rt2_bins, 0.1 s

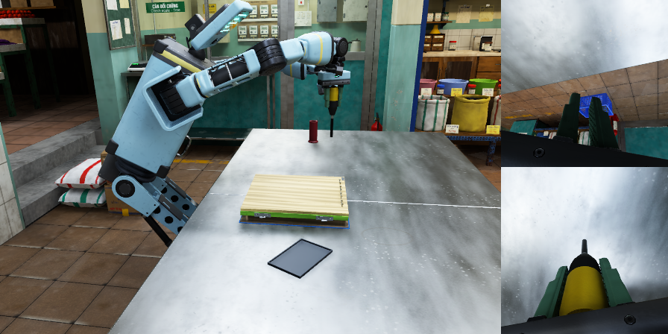R 642 -140 254, 0 0 -100, -99 -17 0, 37. L 775 293 174, 40 34 -85, -64 77 0, 13. Base. Camera 215 -1663 563, 7 94 -34, 100 -8 -3

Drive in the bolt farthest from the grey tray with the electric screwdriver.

0 126 112 127 128 128 145 254 128 128 128 128 128 128 225 128 128 128
